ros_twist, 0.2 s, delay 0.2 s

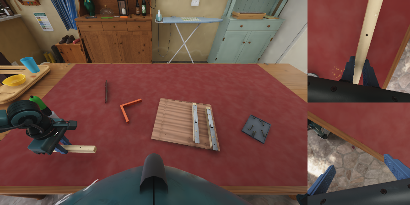R 171 -490 91, 2 -2 -100, 70 -72 3, 110. L 316 348 65, 0 0 -100, -100 3 0, 18. Base. Head 0 45. Camera 110 0 524, 71 0 -71, 0 -100 0

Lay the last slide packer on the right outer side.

right_twist: {linear: {x: 0.000, y: 0.000, z: 0.000}, angular: {x: 0.00, y: 0.00, z: 0.00}}
right_gripper: {position: 0.110}
left_twist: {linear: {x: 0.085, y: -0.182, z: 0.018}, angular: {x: 0.02, y: 0.00, z: 0.58}}
left_gripper: {position: 0.000}
cmd_vel: {linear: {x: 0.000, y: 0.000}, angular: {z: 0.00}}
head: {pan: 0.00, tilt: 0.00}
